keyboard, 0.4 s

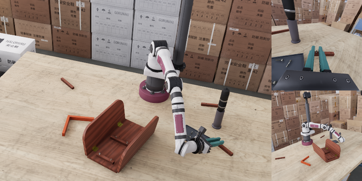R 472 1156 1219, 82 26 51, 53 -2 -85, 13. Camera 1195, 4 59 81, 100 -7 0

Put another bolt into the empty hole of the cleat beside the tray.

> a19 r13 w11 k8 e1 j20
